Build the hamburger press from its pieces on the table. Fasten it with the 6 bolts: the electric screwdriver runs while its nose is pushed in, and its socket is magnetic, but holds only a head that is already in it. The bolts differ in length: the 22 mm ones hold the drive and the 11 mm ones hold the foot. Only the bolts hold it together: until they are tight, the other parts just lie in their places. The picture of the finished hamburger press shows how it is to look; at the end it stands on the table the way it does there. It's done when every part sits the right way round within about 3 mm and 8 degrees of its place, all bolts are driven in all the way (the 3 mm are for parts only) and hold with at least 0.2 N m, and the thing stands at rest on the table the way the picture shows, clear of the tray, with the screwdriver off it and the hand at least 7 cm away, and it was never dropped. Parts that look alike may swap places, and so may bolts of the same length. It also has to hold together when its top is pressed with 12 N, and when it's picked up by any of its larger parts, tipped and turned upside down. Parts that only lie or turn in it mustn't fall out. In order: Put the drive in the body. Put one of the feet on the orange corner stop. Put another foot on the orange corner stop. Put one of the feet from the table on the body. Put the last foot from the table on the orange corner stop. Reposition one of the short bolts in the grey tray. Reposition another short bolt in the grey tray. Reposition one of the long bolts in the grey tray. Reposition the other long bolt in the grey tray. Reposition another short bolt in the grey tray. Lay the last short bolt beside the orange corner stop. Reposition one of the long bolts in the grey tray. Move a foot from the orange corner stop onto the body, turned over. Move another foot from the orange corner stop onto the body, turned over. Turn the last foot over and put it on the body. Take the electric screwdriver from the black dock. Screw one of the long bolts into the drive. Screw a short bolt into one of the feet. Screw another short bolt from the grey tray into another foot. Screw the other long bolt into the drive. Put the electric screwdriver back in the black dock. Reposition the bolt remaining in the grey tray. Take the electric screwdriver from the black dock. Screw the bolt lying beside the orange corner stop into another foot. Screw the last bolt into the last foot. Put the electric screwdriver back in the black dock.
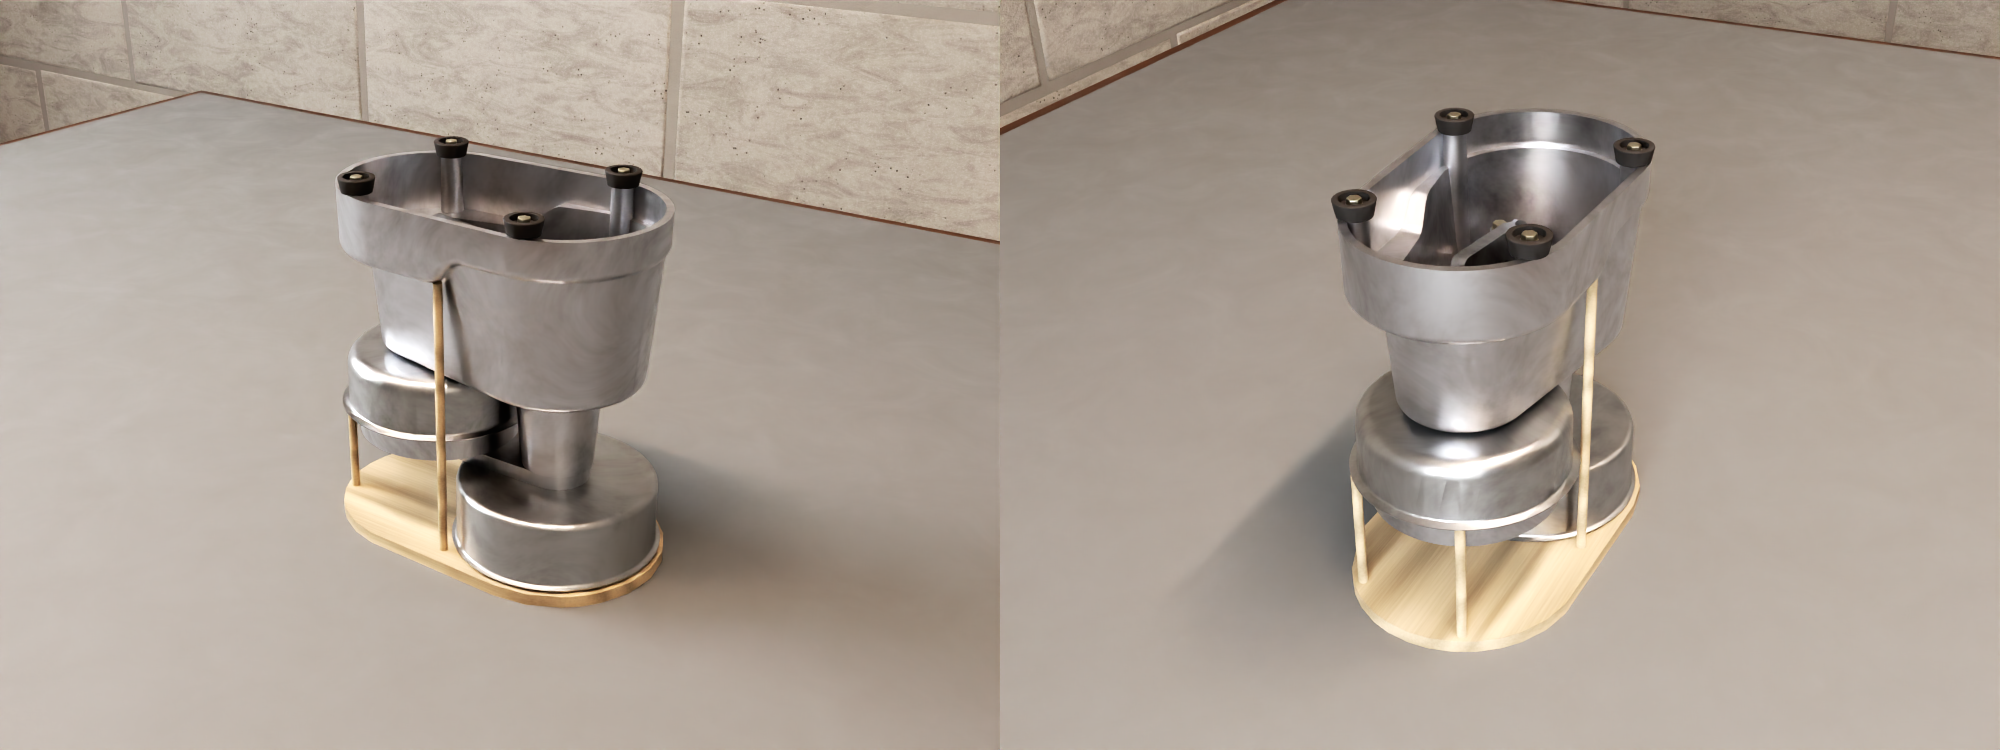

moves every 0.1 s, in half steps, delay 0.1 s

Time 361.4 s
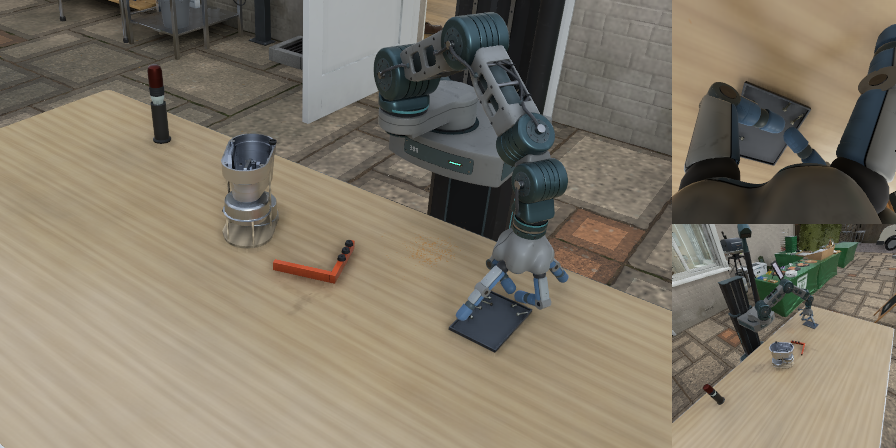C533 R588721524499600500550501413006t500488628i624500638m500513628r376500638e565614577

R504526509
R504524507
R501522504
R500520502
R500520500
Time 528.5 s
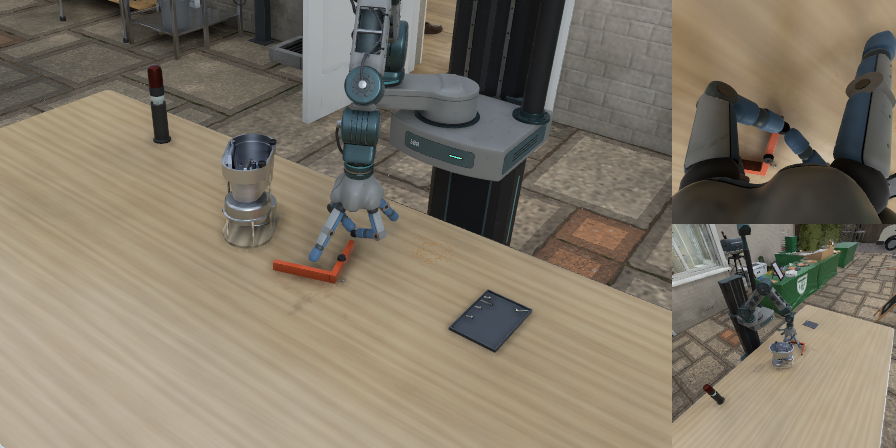C533 R515721574500600500567500426009t500486627i617500644m500514627r385500646e522597614

Rr501500500
R503496503t500501500r499500499
R506490507i501500499m500499499
R515490519r501500500e509494521
R524498532i502500498r501500500
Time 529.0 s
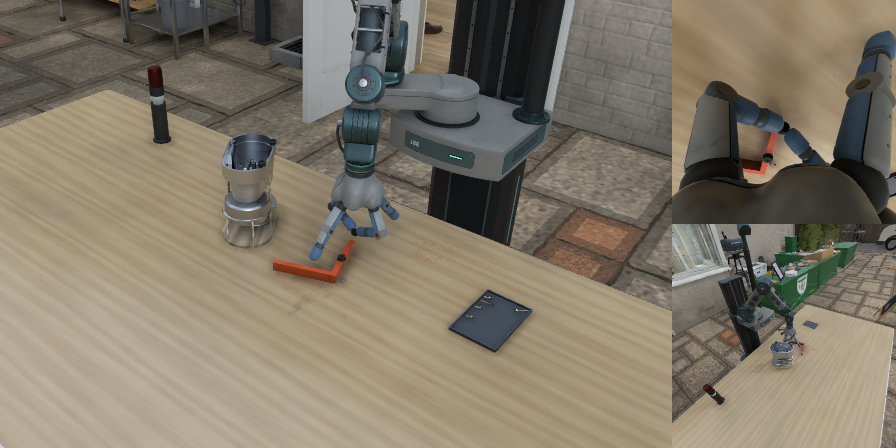C533 R515720575500600500567500426009t500486628i617500644m500514627r384500645e522596615

R522512532r499500499
R515522521i502500498
R509528510r497500498
R503524505
R500516502i501500499r498500499
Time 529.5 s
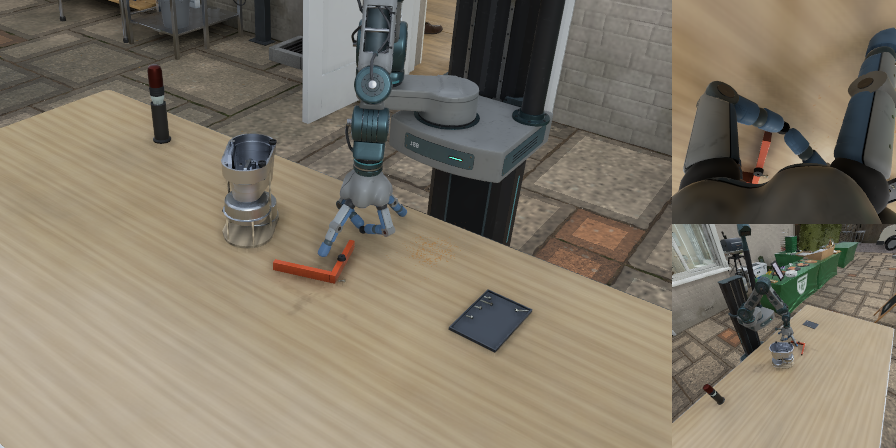C533 R520724581500600500567500426009t500486628i620500642m500514627r383500644e524596617

hold
hold
Ri499500501r499500499
Rr498500498
hold
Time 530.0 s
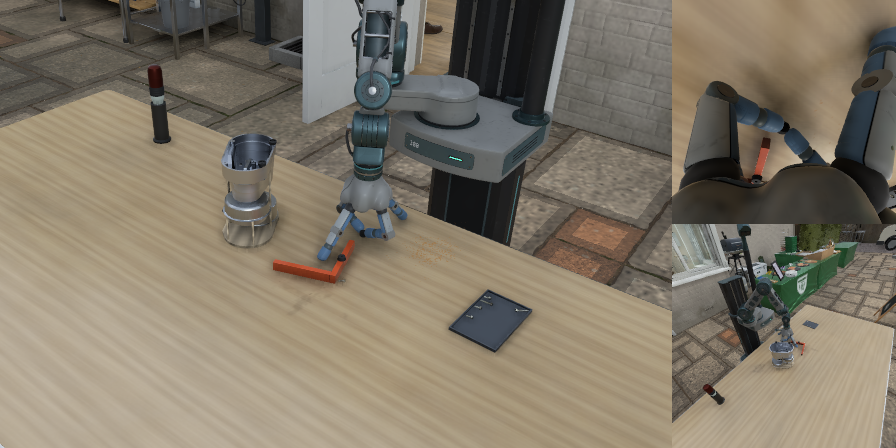C533 R520726581500600500567500426009t500486628i620500642m500514627r381500643e524597615

Ri501500499r501500500
Rm500499500r501500501
hold
hold
hold
Rm500500499
